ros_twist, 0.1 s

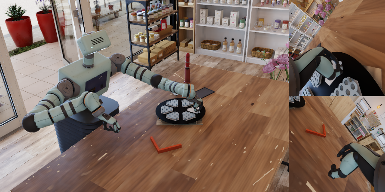R 504 -261 147, 0 0 -100, 98 18 0, 18, tips 14 18 91, 14 60 92, 5 36 62. L 697 287 37, -1 -3 -100, -10 -99 3, 0, tips 14 -33 90, 16 -47 91, 5 -38 54. Base. Camera 1402 -1101 1007, -55 68 -48, 80 59 -7

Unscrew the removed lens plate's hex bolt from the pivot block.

right_twist: {linear: {x: 0.000, y: 0.000, z: 0.000}, angular: {x: 0.00, y: 0.00, z: 0.00}}
right_gripper: {position: 0.018}
right_thumb: {thumb_x: 0.000, thumb_y: 0.000, thumb_z: 0.000}
right_index: {index_x: 0.000, index_y: 0.000, index_z: 0.000}
right_middle: {middle_x: 0.000, middle_y: 0.000, middle_z: 0.000}
left_twist: {linear: {x: 0.000, y: 0.000, z: 0.000}, angular: {x: 0.00, y: 0.00, z: 0.00}}
left_gripper: {position: 0.000}
left_thumb: {thumb_x: -0.001, thumb_y: 0.011, thumb_z: 0.002}
left_index: {index_x: 0.000, index_y: -0.011, index_z: 0.002}
left_middle: {middle_x: 0.000, middle_y: 0.000, middle_z: 0.000}
cmd_vel: {linear: {x: 0.000, y: 0.000}, angular: {z: 0.00}}
